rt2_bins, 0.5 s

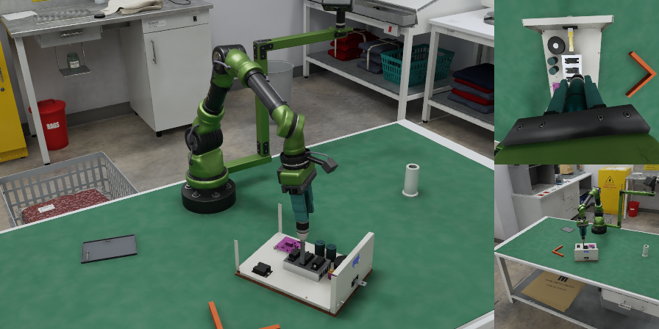R 479 43 199, 12 9 -99, 58 -81 0, 30. Camera 1417 -569 905, -79 40 -46, 47 88 -4

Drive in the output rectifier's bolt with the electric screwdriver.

0 128 128 137 128 128 128 199
